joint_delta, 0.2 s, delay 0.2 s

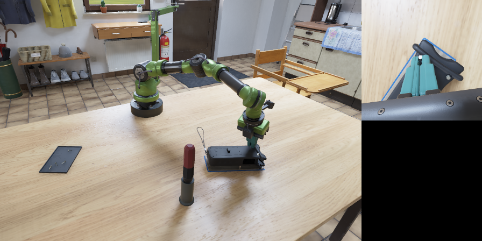R joints 12 72 -62 45 38 114 26, 534 -245 82, 15 30 -94, 91 -42 1, 4. Camera 453 -982 584, -22 83 -52, 96 28 3

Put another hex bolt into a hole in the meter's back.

R499502501502502496501496
